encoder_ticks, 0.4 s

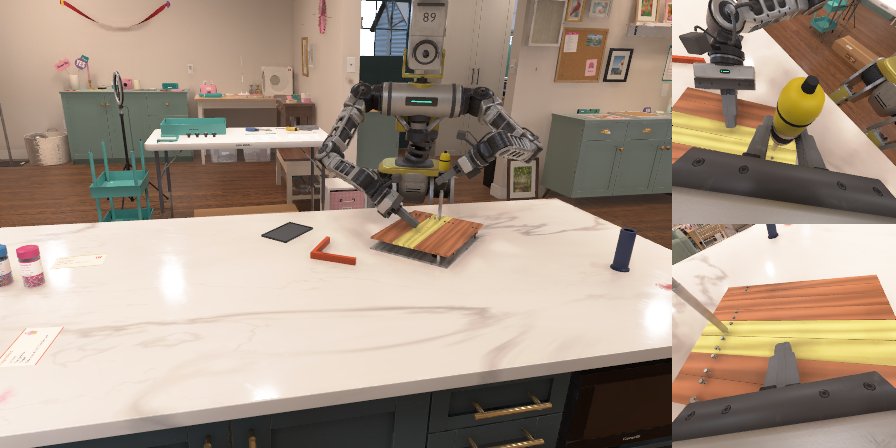R joints 45 22 -49 68 -88 57 -63, 545 -19 54, 16 80 -58, 98 -19 0, 0. L joints 60 28 -51 75 -72 92 105, 464 62 177, -33 -70 -63, -90 43 0, 31. Torso joints 386. Base. Camera 1980 -114 559, -94 -10 -34, -11 99 2
2561,2300,1485,2822,1041,2696,1333,0,2726,2371,1466,2902,1226,3097,3243,31,386,0,0,2048

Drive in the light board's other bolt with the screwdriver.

2561,2298,1483,2817,1040,2697,1332,0,2717,2369,1462,2895,1220,3091,3230,22,386,0,0,2048
